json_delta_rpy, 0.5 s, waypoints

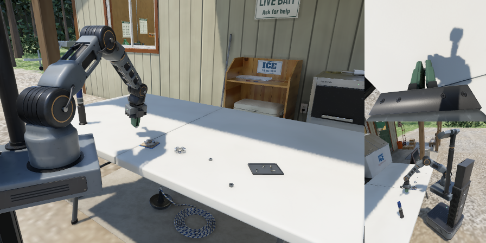R 393 419 59, -8 21 -98, 96 30 -1, 7. Base. Camera 154 -773 475, 37 87 -32, 92 -39 0

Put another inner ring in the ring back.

{"arm": {"position": {"x": 46.1, "y": -101.5, "z": 0.6}, "rotation": {"roll": 0.2, "pitch": 0.0, "yaw": 19.3}, "grip": 0.04}}
